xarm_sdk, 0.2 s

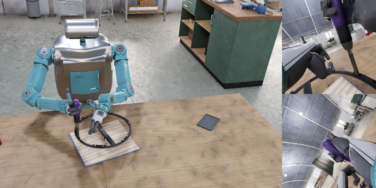R 742 -40 298, 46 79 40, 85 -52 7, 0, tips 67 95 78, 21 31 75, 5 28 63. L 767 -32 144, 43 -47 -77, -85 6 -52, 3, tips 18 -34 107, 18 -60 108, 6 -43 74. Base. Camera 1924 -111 1093, -82 24 -52, 25 97 5
right.set_servo_cartesian([741.6, -40.5, 298.3, 9.5, -66.1, -130.5])
right.set_gripper_position(0)
right.move_thumb(66.8, 95.1, 78.2)
right.move_index(21.2, 30.6, 75.1)
right.move_middle(5.0, 27.6, 62.7)
left.set_servo_cartesian([767.2, -32.5, 143.6, -146.0, -22.0, -108.4])
left.set_gripper_position(28)
left.move_thumb(18.0, -33.7, 106.6)
left.move_index(18.2, -60.5, 107.6)
left.move_middle(5.9, -43.3, 73.8)
base.move(0.0, 0.0, 0.0)

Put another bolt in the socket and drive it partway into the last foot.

right.set_servo_cartesian([742.0, -41.6, 294.5, 9.3, -65.4, -130.8])
right.move_thumb(64.2, 95.3, 80.1)
right.move_index(21.7, 30.8, 65.7)
right.move_middle(5.7, 32.8, 57.2)
left.set_servo_cartesian([767.1, -32.4, 143.4, -146.0, -22.0, -108.3])
left.set_gripper_position(29)
left.move_thumb(18.0, -33.5, 106.7)
left.move_index(18.2, -59.9, 107.7)
left.move_middle(5.8, -43.4, 74.1)
base.move(0.1, 0.2, 0.0)
